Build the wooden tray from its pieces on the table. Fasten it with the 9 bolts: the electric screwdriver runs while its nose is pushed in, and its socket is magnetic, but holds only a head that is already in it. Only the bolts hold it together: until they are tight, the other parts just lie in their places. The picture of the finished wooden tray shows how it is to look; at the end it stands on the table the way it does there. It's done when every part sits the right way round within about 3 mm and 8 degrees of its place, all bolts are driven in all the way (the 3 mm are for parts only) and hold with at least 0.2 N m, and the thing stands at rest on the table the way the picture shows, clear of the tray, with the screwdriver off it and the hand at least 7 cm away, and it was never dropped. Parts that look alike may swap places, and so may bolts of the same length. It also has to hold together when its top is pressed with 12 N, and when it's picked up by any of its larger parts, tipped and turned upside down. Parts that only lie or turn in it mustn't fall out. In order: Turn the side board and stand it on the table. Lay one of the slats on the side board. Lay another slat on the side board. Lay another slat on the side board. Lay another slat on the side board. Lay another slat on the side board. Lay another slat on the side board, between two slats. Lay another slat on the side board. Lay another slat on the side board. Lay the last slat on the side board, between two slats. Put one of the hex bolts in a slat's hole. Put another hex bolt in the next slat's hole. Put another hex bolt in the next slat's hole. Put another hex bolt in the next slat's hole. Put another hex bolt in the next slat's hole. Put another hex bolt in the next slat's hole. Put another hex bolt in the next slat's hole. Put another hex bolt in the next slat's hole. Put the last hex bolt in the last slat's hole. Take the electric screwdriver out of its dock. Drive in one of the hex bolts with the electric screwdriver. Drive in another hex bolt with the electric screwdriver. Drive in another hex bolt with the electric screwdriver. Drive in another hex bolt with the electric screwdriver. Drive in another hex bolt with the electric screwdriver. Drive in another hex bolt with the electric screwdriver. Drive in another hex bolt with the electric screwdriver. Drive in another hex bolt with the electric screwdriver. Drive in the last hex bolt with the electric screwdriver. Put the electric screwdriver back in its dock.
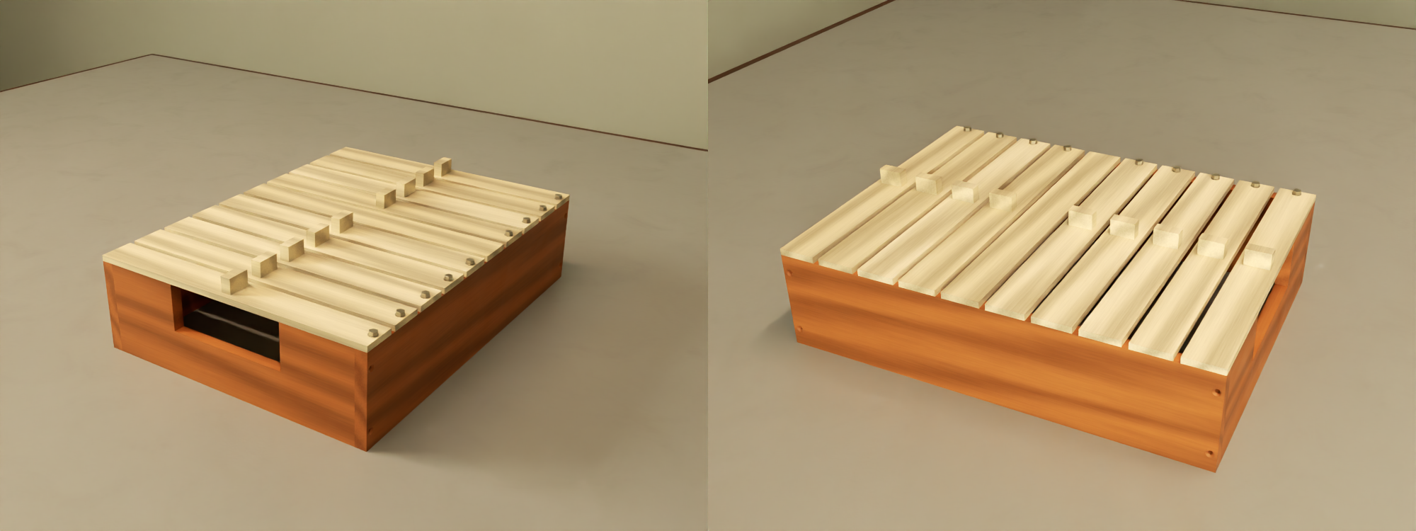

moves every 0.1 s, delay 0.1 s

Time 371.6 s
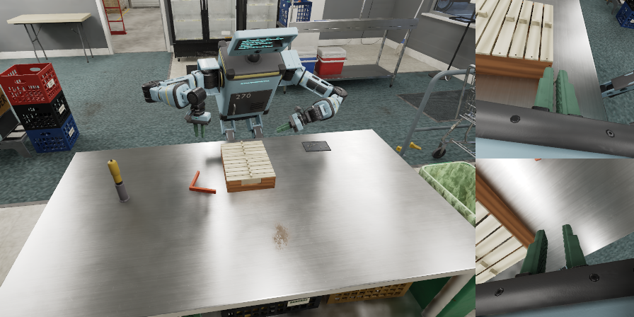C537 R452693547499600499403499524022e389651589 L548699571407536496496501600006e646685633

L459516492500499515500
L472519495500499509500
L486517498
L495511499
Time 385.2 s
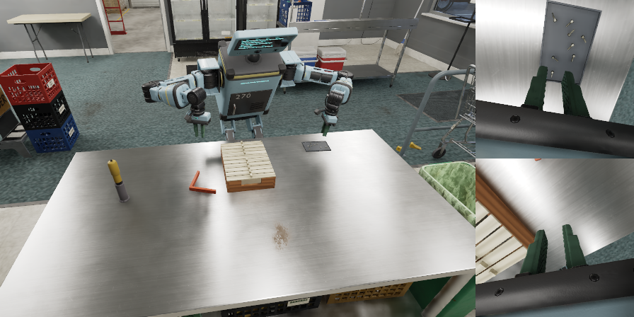C537 R452693547499600499403499524022e389651589 L625715579495600500500500600021e660659650

L505533500
L500523500
L499513500500500500500
hold
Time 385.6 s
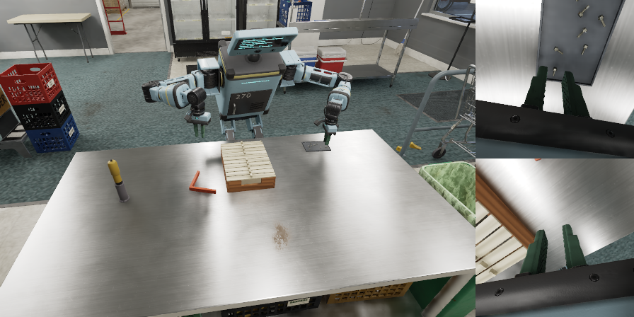C537 R452693546499600499403499524022e389651589 L628727580500600500500500600021e660663649

L500501500
L500500500
hold
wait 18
L500500500500500500503
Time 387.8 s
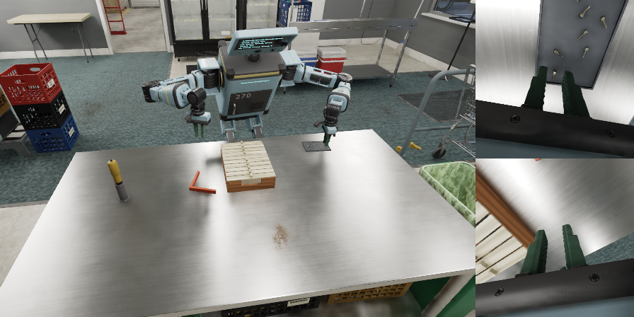C537 R452693547499600499403499524022e389651589 L628728580500600500500500600021e660663649

L500502500
L500504500500499500491
L500506501
L501506501500499500490
